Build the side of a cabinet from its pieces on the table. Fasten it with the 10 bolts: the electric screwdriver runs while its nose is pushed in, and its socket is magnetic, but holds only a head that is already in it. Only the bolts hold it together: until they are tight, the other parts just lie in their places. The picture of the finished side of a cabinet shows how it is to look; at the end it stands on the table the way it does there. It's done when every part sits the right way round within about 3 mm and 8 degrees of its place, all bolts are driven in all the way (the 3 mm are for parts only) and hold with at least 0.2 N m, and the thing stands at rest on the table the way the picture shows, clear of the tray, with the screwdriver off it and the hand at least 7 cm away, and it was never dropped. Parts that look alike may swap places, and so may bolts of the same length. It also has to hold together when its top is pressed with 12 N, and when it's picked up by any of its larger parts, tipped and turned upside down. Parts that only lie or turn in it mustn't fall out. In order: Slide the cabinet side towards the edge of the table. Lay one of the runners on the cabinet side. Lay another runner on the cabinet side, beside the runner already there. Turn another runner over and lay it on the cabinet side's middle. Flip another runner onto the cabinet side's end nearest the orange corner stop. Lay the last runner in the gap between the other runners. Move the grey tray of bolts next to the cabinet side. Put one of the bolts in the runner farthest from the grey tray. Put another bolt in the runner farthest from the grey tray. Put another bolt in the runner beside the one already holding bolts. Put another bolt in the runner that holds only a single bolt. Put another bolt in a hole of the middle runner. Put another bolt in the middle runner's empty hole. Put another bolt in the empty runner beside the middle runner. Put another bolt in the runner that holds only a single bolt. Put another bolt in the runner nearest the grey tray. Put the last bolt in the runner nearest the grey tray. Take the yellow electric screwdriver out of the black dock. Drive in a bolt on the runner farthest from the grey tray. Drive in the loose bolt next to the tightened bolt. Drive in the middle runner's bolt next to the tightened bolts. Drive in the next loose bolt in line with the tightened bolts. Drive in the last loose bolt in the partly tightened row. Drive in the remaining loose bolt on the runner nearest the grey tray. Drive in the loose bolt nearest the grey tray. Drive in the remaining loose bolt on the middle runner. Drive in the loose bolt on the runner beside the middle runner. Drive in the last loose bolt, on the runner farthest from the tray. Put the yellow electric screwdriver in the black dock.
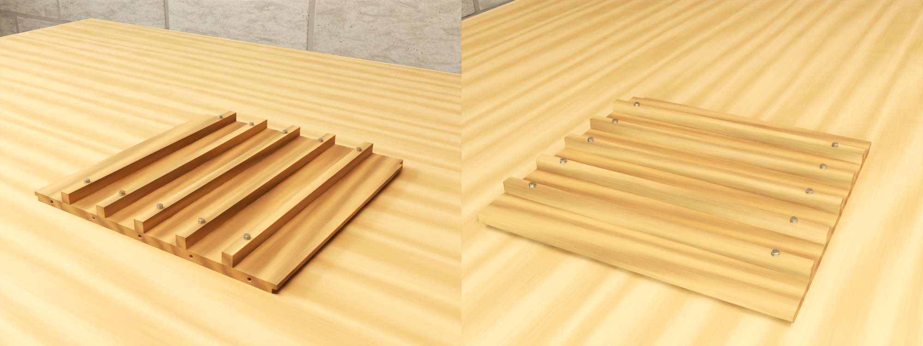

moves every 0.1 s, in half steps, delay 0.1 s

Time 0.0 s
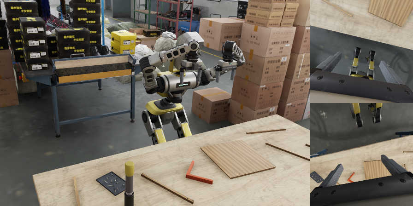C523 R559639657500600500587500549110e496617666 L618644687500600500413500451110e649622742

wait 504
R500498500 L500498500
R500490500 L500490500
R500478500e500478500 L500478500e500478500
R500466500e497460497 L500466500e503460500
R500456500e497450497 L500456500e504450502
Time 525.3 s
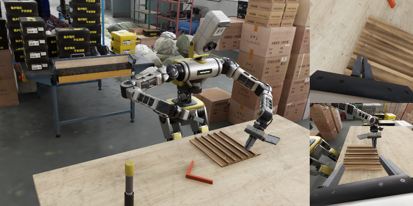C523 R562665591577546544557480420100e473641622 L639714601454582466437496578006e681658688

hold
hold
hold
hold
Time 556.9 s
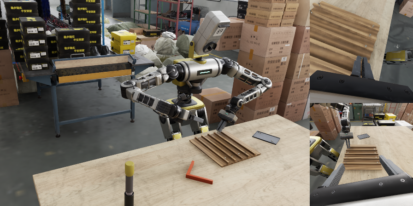C523 R562665591577546544557480420100e473641622 L610715652449575458437500577006e693658720

L500506500
hold
L500502500
hold
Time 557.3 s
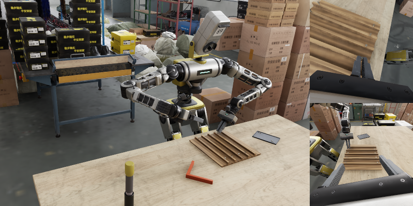C523 R562665591577546544557480420100e473641622 L610716652449575458437500577006e693659720

hold
hold
Le493516515
hold
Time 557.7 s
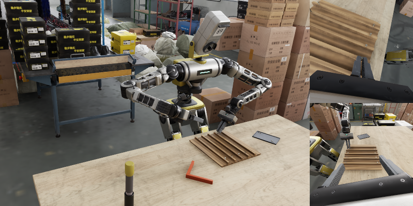C523 R562665591577546544557480420100e473641622 L610716652449575458437500577006e693659720

L501502501499500499500
hold
hold
L500500500
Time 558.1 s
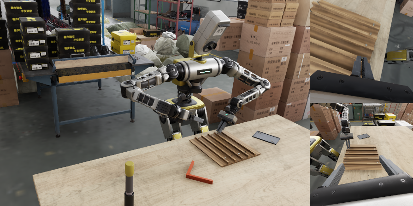C523 R562666591577546544557480420100e473641622 L610716652449575457437501577006e692661722

L500502500
L500504500
hold
hold
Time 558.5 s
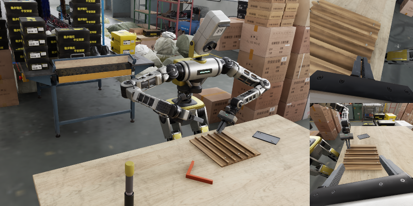C523 R562665591577546544557480420100e473641622 L610717652449575457437501577006e692661722

hold
hold
hold
hold
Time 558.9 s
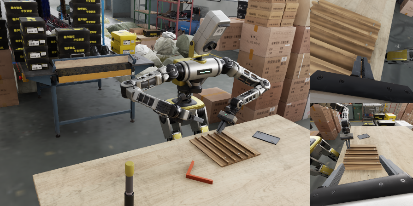C523 R562665591577546544557480420100e473641622 L610717652449575457437501577006e692661722

Le494512508
hold
L500502500
hold
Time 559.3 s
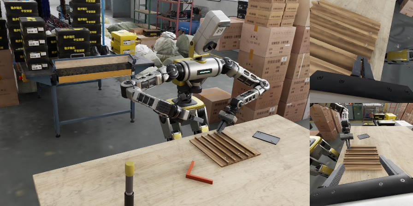C523 R562665591577546544557480420100e473640622 L610717652449575457437501577006e691663723

hold
hold
hold
hold
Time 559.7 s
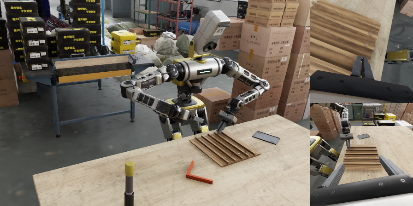C523 R562665591577546544557480420100e473640622 L610717652449575457437501577006e691663723

hold
hold
hold
hold
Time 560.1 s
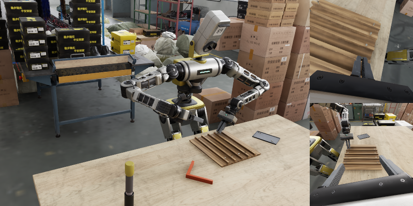C523 R562665591577546544557480420100e473640622 L610717652449575458437501577006e691663723

hold
hold
hold
hold
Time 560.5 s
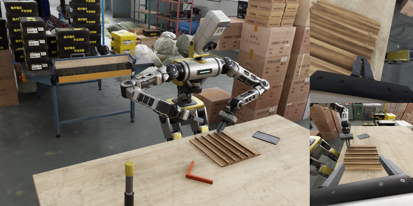C523 R562665591577546544557480420100e473640622 L610717652449575457437501577006e691663723

hold
hold
hold
hold
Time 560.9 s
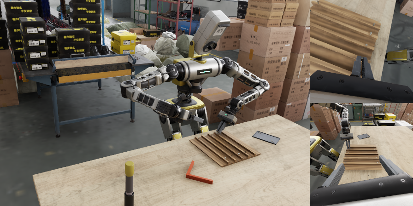C523 R562665591577546544557480420100e473640622 L610717652449575457437501577006e691663723

hold
hold
hold
hold
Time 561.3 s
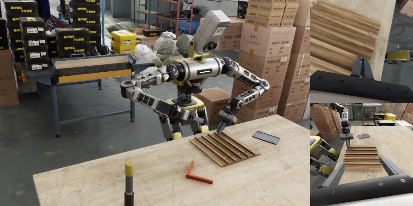C523 R562665591577546544557480420100e473640622 L610717652449575457437501577006e691663723

hold
hold
hold
hold
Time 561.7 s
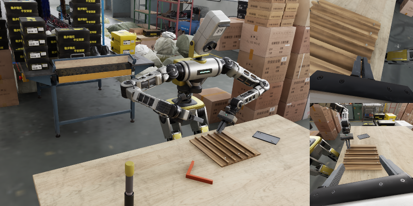C523 R562665591577546544557480420100e473640622 L610717652449575457437501577006e691663723

hold
hold
hold
hold
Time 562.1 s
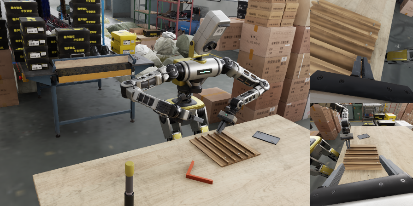C523 R562665591577546544557480420100e473640622 L610717652449575457437501577006e691663723

hold
hold
hold
hold
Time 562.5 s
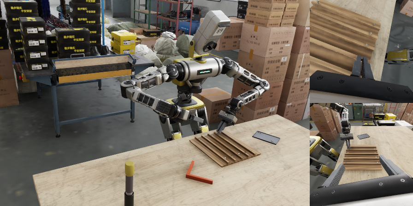C523 R562665591577546544557480420100e473640622 L610717652449575457437501577006e691663723

hold
hold
hold
hold
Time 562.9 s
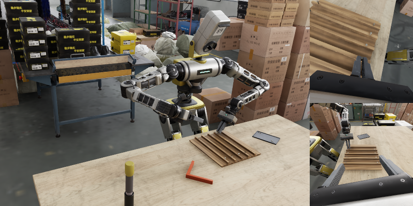C523 R562665591577546544557480420100e473640622 L610717652449575457437501577006e691663723

hold
hold
hold
hold
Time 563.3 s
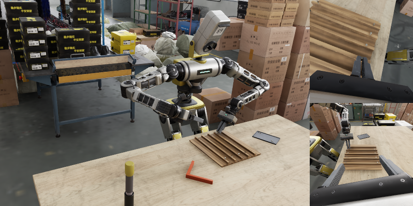C523 R562665591577546544557480420100e473640622 L610717652449575457437501577006e691663723

hold
hold
hold
hold
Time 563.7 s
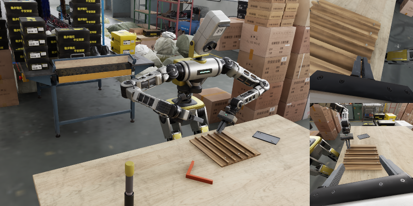C523 R562665591577546544557480420100e473640622 L610717652449575457437501577006e691663723

hold
hold
hold
hold
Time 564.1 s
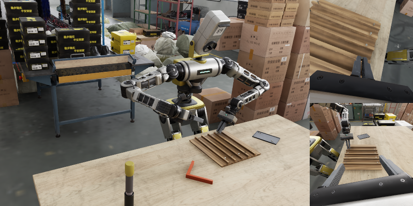C523 R562665591577546544557480420100e473640622 L610717652449575457437501577006e691663723

hold
hold
hold
hold
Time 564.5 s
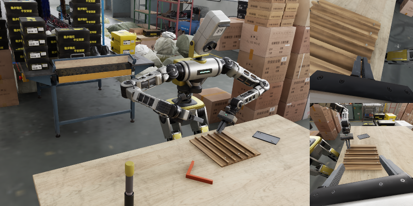C523 R562665591577546544557480420100e473640622 L610717652449575457437501577006e691663723

hold
hold
hold
hold
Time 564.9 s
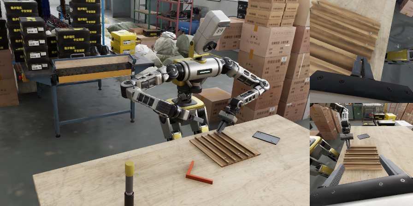C523 R562665591577546544557480420100e473640622 L610717652449575457437501577006e691663723

hold
hold
hold
hold
